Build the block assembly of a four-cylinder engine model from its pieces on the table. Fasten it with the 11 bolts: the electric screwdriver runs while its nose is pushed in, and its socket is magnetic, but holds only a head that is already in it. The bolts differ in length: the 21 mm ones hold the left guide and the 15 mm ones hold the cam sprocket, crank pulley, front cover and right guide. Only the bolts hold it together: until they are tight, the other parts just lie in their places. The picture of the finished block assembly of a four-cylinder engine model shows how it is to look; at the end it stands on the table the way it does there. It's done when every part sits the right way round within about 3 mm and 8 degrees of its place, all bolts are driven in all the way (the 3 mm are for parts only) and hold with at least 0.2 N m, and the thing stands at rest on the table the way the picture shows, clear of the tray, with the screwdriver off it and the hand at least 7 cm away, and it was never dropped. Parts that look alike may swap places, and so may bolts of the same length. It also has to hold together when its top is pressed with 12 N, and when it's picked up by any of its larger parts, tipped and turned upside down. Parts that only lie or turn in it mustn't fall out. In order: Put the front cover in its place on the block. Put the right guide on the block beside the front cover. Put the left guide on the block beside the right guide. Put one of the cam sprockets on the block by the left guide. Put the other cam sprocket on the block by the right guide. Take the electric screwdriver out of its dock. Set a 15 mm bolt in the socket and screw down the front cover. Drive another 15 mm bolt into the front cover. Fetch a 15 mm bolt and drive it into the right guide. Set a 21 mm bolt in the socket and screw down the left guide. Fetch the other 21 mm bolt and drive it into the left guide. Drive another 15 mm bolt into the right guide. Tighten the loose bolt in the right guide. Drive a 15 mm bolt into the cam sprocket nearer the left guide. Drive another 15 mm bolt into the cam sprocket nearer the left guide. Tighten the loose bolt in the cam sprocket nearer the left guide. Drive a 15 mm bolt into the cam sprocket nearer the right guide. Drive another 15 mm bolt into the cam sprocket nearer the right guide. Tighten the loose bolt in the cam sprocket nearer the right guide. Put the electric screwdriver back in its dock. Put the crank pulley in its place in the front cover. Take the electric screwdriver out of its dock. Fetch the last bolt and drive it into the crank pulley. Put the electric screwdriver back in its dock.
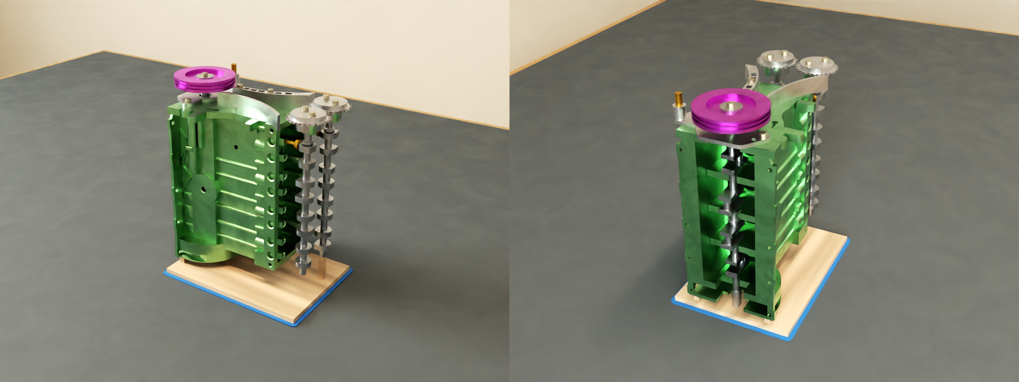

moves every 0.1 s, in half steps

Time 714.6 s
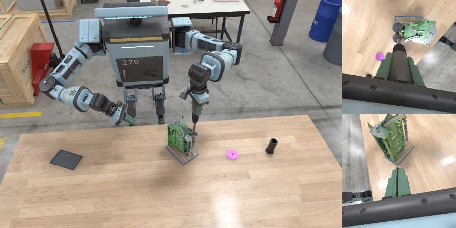C546 R456745467578562493491500400002e345718506 L529713456500600500458500591031e574675517

hold
hold
hold
hold
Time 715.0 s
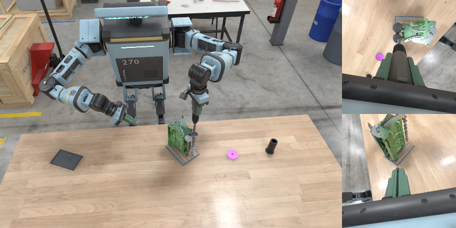C546 R456745467578562493491501400002e345718506 L529713456500600500457500591031e574675517

hold
L500508500
L500510500
hold
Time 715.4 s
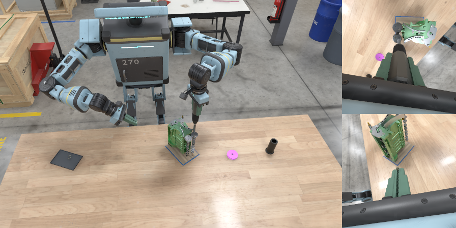C546 R456745467579562493491501400002e345718506 L529714456500600500457500590031e574675517

L500510500
hold
hold
L500510500
